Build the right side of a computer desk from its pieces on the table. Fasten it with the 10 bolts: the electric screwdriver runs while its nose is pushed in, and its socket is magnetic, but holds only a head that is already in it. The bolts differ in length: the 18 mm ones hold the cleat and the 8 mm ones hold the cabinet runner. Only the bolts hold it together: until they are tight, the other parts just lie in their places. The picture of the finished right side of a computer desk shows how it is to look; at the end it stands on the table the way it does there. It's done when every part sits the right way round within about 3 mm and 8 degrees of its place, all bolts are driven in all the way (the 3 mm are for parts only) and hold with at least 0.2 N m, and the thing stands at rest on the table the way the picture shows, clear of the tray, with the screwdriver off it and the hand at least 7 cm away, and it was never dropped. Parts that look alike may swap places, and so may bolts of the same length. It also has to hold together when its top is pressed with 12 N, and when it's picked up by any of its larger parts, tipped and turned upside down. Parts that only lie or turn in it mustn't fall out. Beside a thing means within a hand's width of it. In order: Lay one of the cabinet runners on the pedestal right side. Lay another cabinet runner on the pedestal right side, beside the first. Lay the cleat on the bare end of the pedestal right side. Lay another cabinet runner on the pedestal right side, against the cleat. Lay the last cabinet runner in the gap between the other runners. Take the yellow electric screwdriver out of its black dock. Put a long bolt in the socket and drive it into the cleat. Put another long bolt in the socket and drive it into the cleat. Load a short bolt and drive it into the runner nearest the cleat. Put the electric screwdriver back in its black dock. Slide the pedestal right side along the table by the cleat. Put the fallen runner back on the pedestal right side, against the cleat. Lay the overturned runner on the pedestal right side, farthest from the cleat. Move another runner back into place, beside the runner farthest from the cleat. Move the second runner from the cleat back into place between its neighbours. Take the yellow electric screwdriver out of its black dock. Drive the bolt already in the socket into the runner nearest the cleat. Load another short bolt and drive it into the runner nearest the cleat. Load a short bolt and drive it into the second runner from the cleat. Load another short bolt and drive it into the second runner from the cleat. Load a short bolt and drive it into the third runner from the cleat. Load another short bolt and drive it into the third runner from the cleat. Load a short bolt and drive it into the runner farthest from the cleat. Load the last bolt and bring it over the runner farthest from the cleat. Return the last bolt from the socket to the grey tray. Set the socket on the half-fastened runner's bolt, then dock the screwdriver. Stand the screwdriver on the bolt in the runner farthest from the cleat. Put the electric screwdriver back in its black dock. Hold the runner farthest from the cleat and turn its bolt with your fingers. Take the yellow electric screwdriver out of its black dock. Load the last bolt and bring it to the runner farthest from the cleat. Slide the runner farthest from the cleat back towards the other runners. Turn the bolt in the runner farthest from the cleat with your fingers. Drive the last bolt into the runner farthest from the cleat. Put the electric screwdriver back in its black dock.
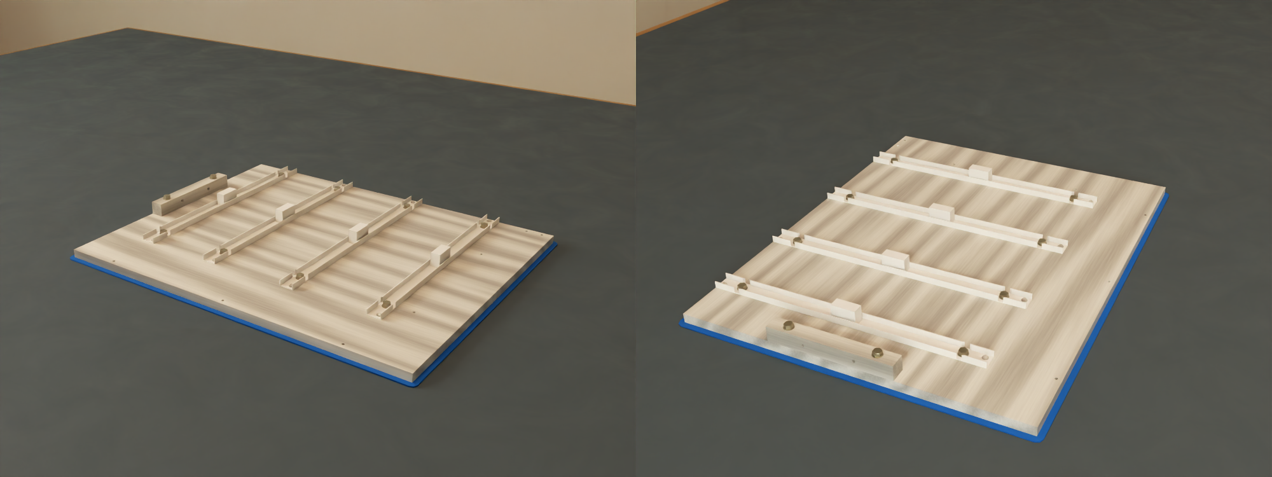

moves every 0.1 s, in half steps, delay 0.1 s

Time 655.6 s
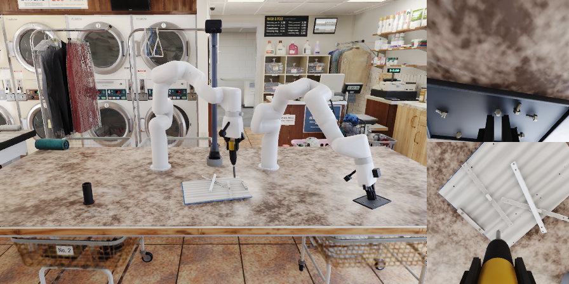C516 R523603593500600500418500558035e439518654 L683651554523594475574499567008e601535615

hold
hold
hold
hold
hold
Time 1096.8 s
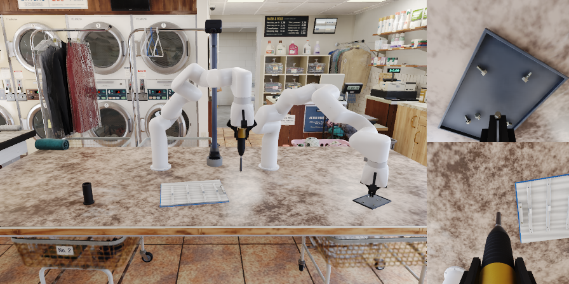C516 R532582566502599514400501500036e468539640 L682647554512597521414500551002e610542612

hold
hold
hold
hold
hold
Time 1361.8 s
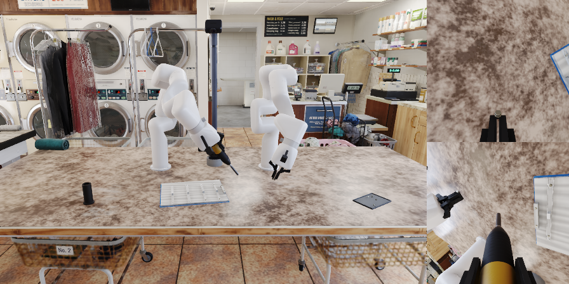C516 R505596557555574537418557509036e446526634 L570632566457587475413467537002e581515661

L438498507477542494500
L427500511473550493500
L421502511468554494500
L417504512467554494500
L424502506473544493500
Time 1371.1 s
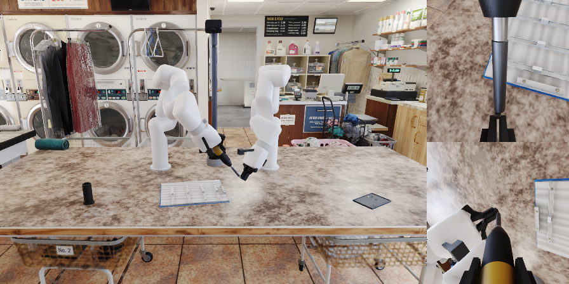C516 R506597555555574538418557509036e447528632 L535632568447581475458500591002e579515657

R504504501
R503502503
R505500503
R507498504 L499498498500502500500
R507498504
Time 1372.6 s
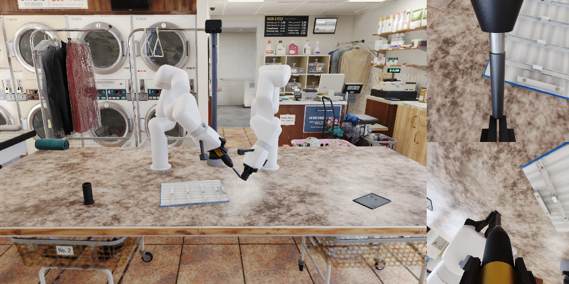C516 R508598555559573535423539550036e448528634 L536632568447582476458500591002e579515657

R504500501521530507500
R504500501521530507500
R503500503521530507500 L498498501
R503498503521530507500
R502500500521530507500
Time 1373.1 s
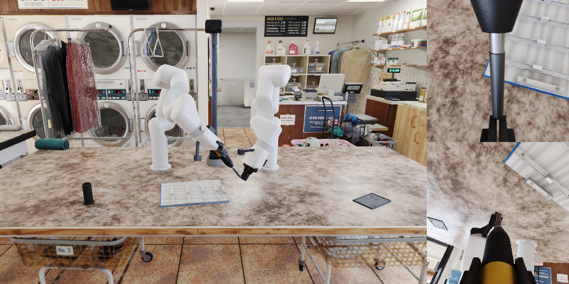C516 R508598555562571532438520576036e448527636 L536632568447582476458500591002e579515657

R502500500521530507500
R502500500521528507500e504498509
R502498500513520505500
R500498500
hold
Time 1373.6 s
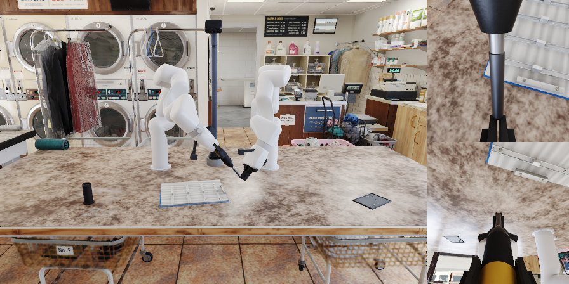C516 R508598555564571529458501591036e448526638 L536632568447581476458500591002e579515658

hold
hold
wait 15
L498500500500500500514
L498500500500500500508
hold
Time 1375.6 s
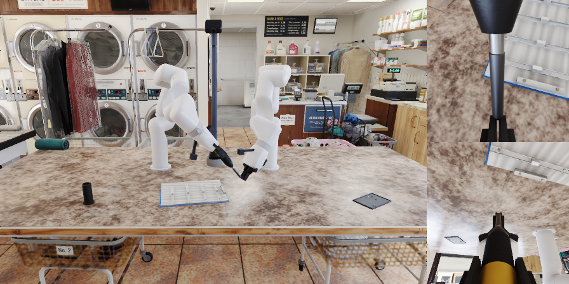C516 R508598555564571529458501591036e448526638 L536632568447582476458500591003e579515657

L502502500
hold
hold
hold
hold
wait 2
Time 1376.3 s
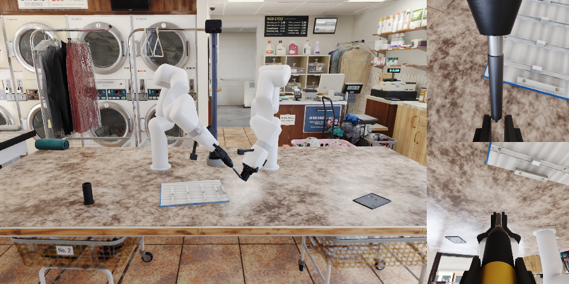C516 R508598555564571529458501591036e448526638 L536632568447581476458500591014e579515657

hold
hold
hold
hold
hold
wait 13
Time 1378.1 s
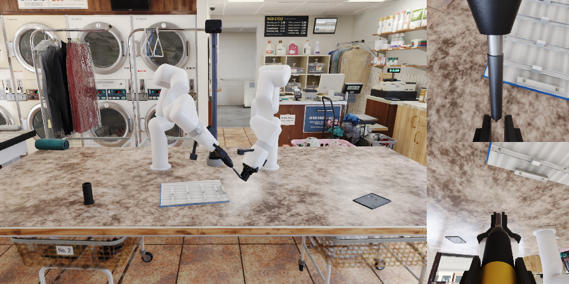C516 R508598555564571529458501591036e448526638 L536632568447581476458500591014e579515657

hold
hold
hold
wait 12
R491490504498498501500 L511502505
R479480509495496505500 L528506513500500500495
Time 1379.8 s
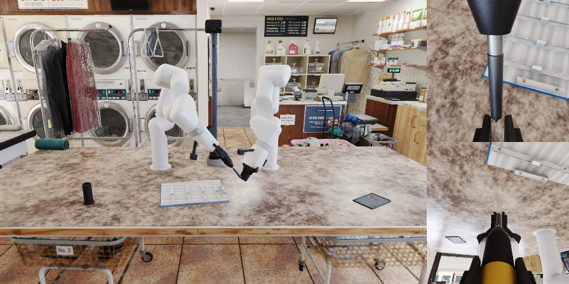C516 R508598555564571529458501591036e448526638 L536632568447581476458500591014e579515657

R475480516492494506500 L554506516502498499500
R477492527489492510500 L575504513507494498500
R482500537486488513500 L588502504510492494500e498500516
R480500540484486515500 L590500496512490493500
R472502547483484516500 L576498492512492493500
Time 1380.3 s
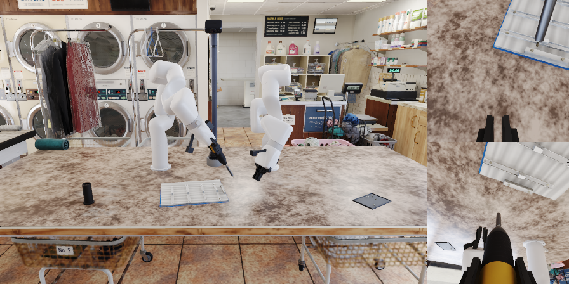C516 R502595562554580525451506587036e440521645 L554634571451584478454497589008e579515662

R469504556482480520500 L564498493512492495500
R466504562480478522500 L555500493510494494500
R465508563480478522500 L558500492510492494500
R468510562482478522500 L570500491512490493500
R470512563483476525500 L589500491513488491500
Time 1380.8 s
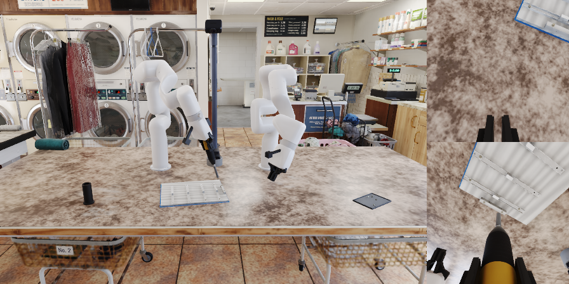C516 R492598579531594517432509573036e415515655 L574633568458589483446490583008e582515659

R471512559486476523500 L593502491515488491500
R470512554488478524500e453506513 L598504488515488489500
R475514543491482520500 L599506490515488489500
R483512533493486513500 L599504490513486489500
R489516520496492507500 L600504488514486487500
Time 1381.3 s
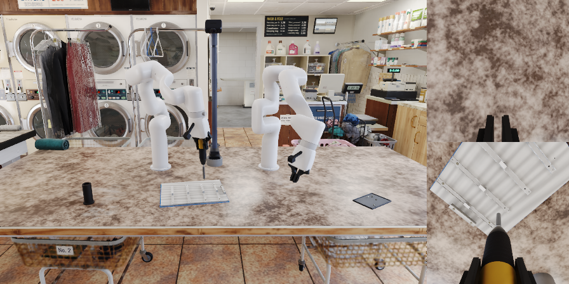C516 R486602591511599510420503560036e405516658 L598634566467594491436485576008e586516653

R496522509499496504500 L600506488514486487500
R499520504 L604508489514486487500
L599508490513486489500
L600508488513486489500
L598510488512486486500
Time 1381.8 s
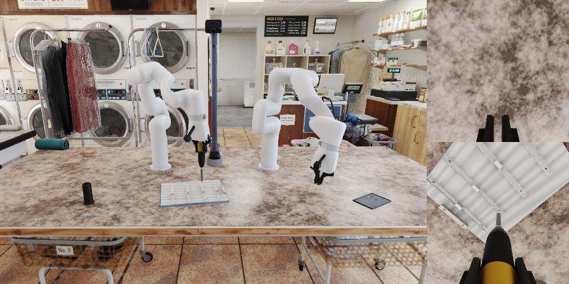C516 R485606593508599509418501557036e405516658 L625636563479598499425484564008e595518643

L596512489512486486500
L599512490512486486500
L599512490510486486500
L598512490510486486500
L597514491510486486500
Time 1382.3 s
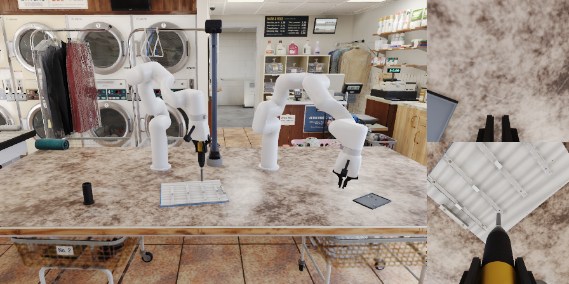C516 R485606593508599509418501557036e405516658 L652639560490599508416488552008e604525632

L599516490510486486500
L596518489510486486500
L594518489508486485500
L587518489508488485500
L572516493507490487500
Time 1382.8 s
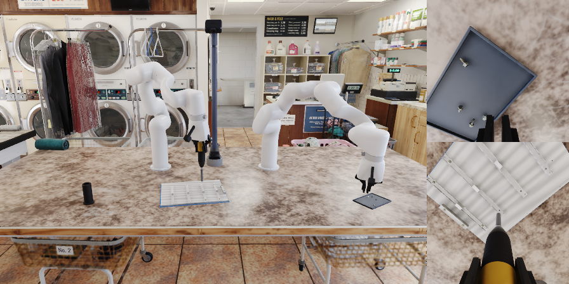C516 R485606593508599509418501557036e405516658 L679644557502599516408495539008e614536621

L552510490504494491500
L538508495502496492500
L521504497
L509502498500498498500
hold
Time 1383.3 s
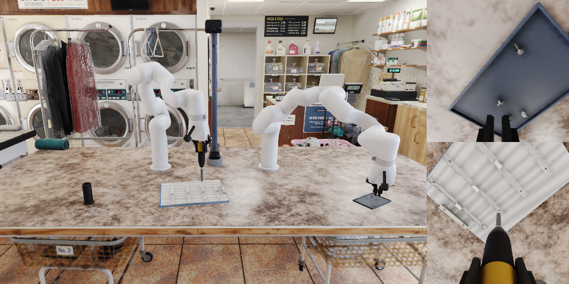C516 R485606593508599509418501557036e405516658 L690646556507598519406500535008e618544615

hold
hold
hold
hold
hold
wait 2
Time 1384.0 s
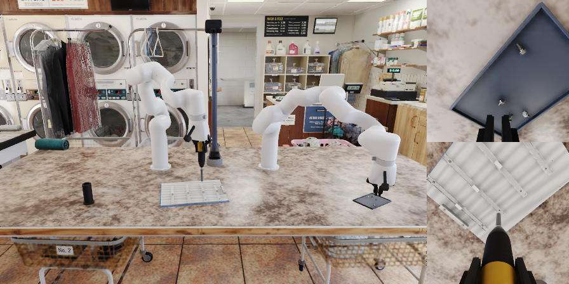C516 R485606593508599509418501557036e405516658 L690646556507598520406500534008e618544615

hold
hold
hold
hold
hold
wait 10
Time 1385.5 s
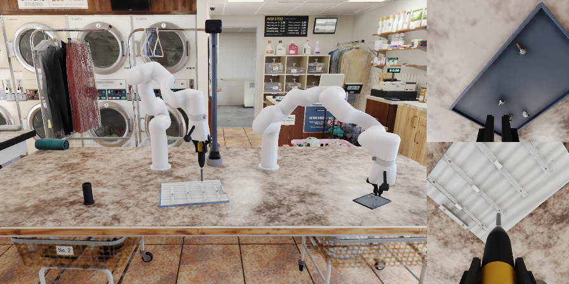C516 R485606593508599509418501557036e405516658 L690646556507598520406500534008e618544615

hold
hold
hold
hold
hold
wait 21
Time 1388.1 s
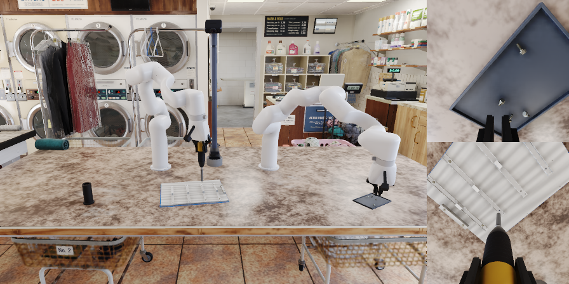C516 R485606593508599509418501557036e405516658 L690646556507598520406500534008e618544615

hold
hold
hold
hold
hold
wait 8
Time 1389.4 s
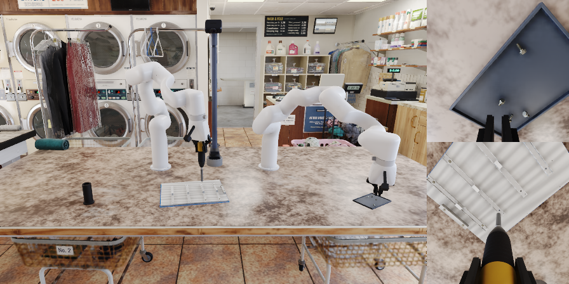C516 R485606593508599509418501557036e405516658 L690646556507598520406500534008e618544615

hold
hold
hold
hold
hold
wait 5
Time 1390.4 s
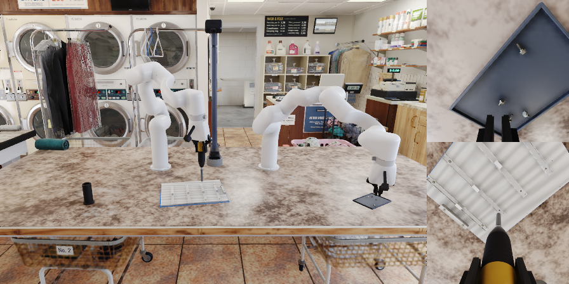C516 R485606593508599509418501557036e405516658 L690646556507598520406500534008e618544615

hold
hold
hold
hold
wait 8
R498502500
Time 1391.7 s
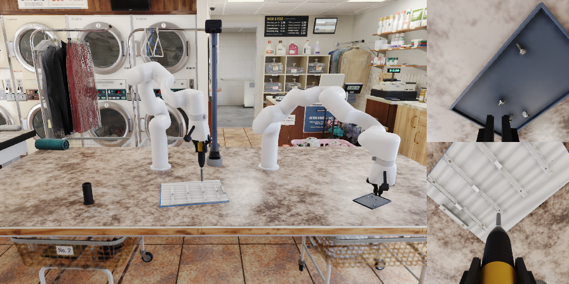C516 R485606593508599509418501557036e405516658 L690646556507598520406500534008e618544615

R497506497
R495508497
R496508499
R500508500
R500508500500500502500
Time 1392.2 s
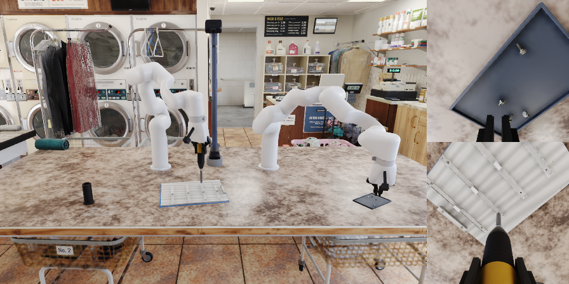C516 R484608593508599509418501557036e405516658 L690646556507598520406500534008e618544615

R500506500
R500504500
R500504500
R498502500
hold
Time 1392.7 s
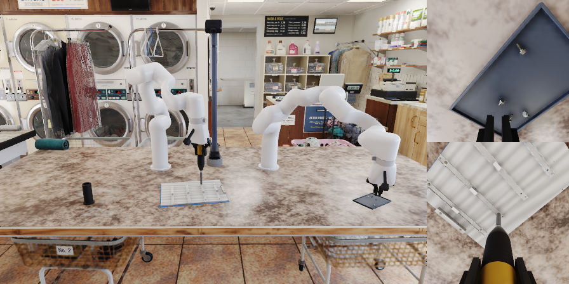C516 R484610593507599509418501557036e406516658 L690646556507598520406500534008e618544615

R500498500
hold
hold
hold
hold
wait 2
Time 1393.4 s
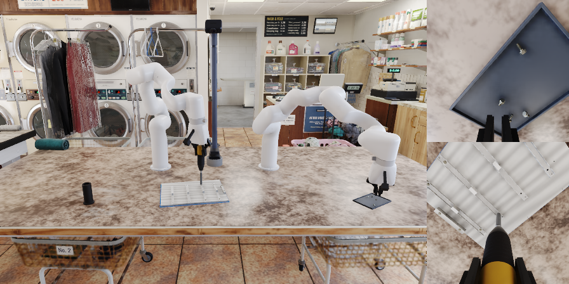C516 R484610593507599509418501557036e406516658 L690646556507598520406500534008e618544615

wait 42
R500500498
hold
R500502500
R500500498
hold
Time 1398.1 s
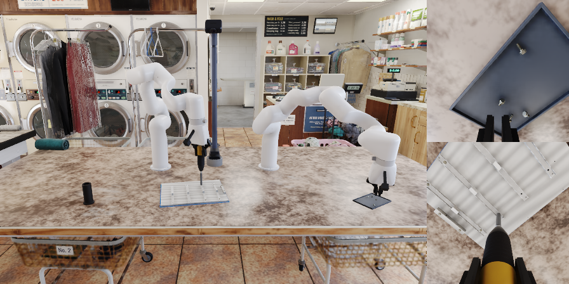C516 R484611593507599509418501557036e407516658 L690646556507598520406500534008e618544615

hold
R501500502
hold
R499500504
R496498501
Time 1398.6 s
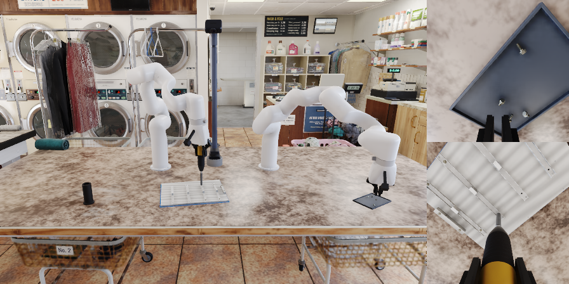C516 R484611593507599509418501557036e407516658 L690646556507598520406500534008e618544615

hold
R499498498
hold
R500500500
hold
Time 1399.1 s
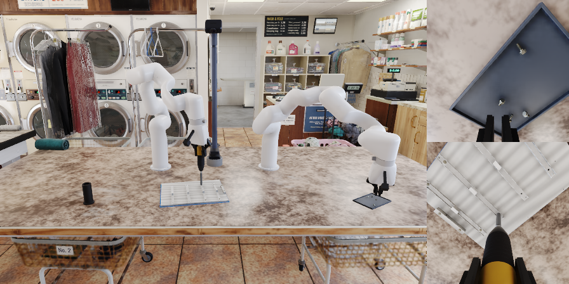C516 R484611593508599509418501557036e406516658 L690646556507598520406500534008e618544615

hold
hold
hold
hold
hold
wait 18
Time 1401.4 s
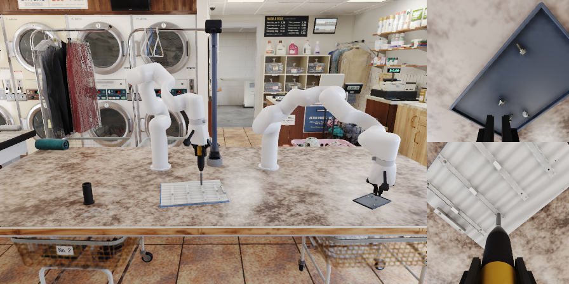C516 R484611593508599509418501557036e406516658 L690646556507598520406500534008e618544615

hold
hold
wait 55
L500500500500502500500
L500504500500512500500
L500508500500522500500
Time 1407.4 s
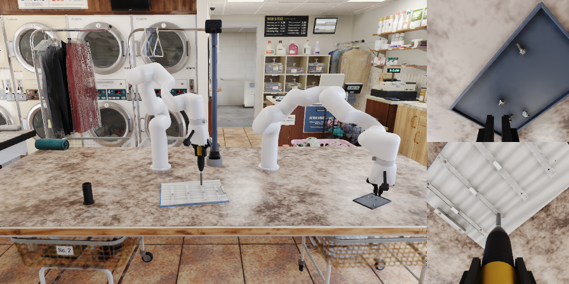C516 R484611593508599509418501557036e406516658 L690646556507598520406500535008e618544615

L500512502500530500500
L500512500500532500500
L500512500500530500500
L500510500500526500500
L500508500500516500500
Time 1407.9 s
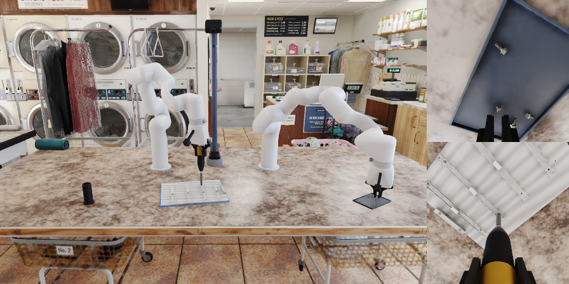C516 R484611593508599509418501557036e406516658 L690649556512598517418500558008e618543616

L500508500
L500508500
L501508502
hold
L500502500
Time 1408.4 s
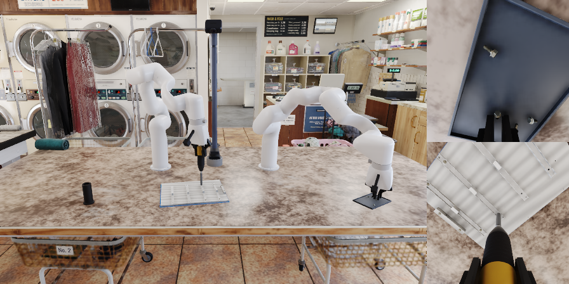C516 R484611593508599509418501557036e406516658 L690651556513598516423500563008e619543616

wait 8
R500500500
R500502500
R500504500
R500506500
hold
R500506500
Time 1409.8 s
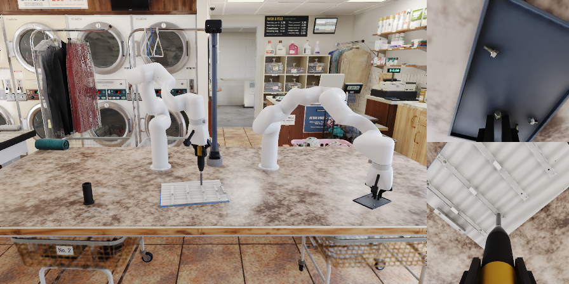C516 R484611593508599509418501557036e407516658 L690651556513598516422500563008e619543616

hold
R500506500
hold
R498508500
hold
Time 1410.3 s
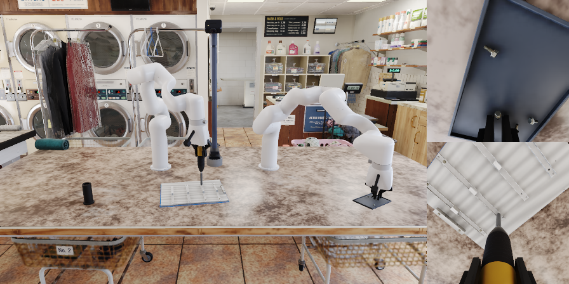C516 R484611593507599510418501557036e407516658 L690651556513598516422500563008e619543616

hold
R500506502
hold
R500508502
hold
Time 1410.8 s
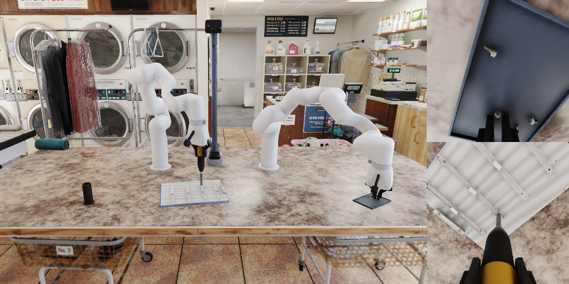C516 R484612593507599510418501557036e408516658 L690651556513598516422500563008e619543616

hold
hold
R498508500
hold
hold
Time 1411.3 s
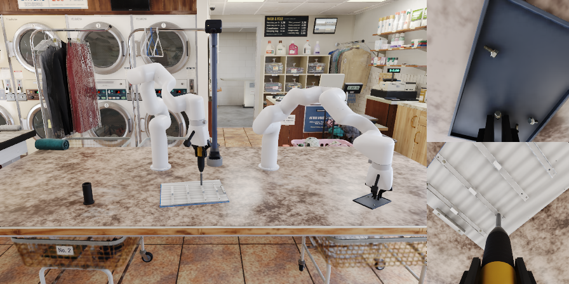C516 R484612593507599510418501557036e408516658 L690651556513598516422500563008e619543616

R500508502
hold
hold
hold
L500502500500500500495
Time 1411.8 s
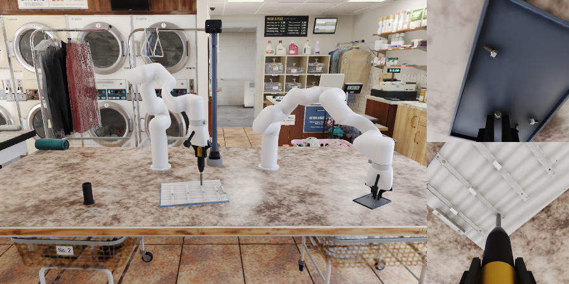C516 R484612593507599510418501557036e408516658 L690651556513598516422500563008e619543616

R500508500
hold
L500502502500500500494
hold
R498508501
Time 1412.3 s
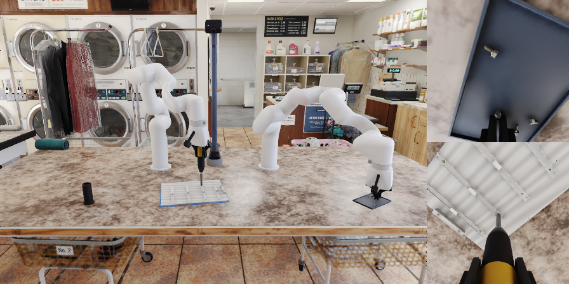C516 R484612593507599510418500557036e408516658 L690652556513598516423500563002e619543616

L500502500
hold
hold
hold
hold
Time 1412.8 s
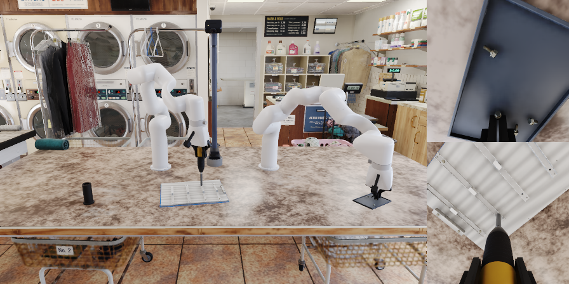C516 R484612593508599510418501557036e408516658 L690652556513598516422500563002e619543616

hold
hold
hold
hold
hold
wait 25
